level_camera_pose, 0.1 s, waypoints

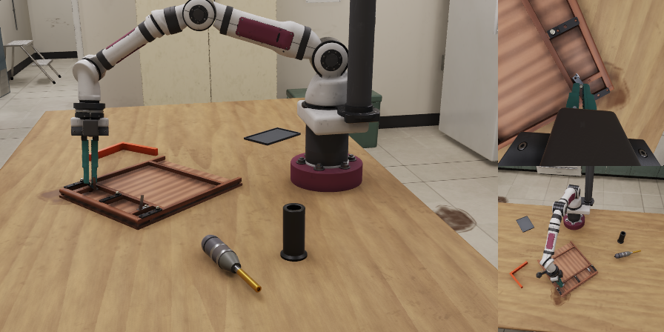R -373 458 1264, -4 97 -23, -95 -11 -29, 5. Camera 1254, -1 33 95, 100 2 0
R407614566496597477405489471005

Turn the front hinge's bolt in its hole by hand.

R408615566497597478401494486007
